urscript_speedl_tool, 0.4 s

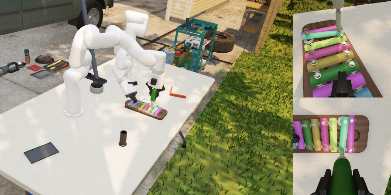R 154 831 1533, 0 100 0, 90 0 -43, 36. L 33 961 1641, 58 56 -59, -71 -1 -70, 0. Camera 1010, 6 49 87, 99 -12 0

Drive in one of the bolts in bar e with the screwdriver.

speedl(in_tool([0.005, -0.017, -0.054, -0.01, -0.04, 0.00]), a=5) # right
rq_move(182) # right
speedl(in_tool([0.000, 0.000, 0.000, 0.00, 0.00, 0.00]), a=5) # left
rq_move(253) # left
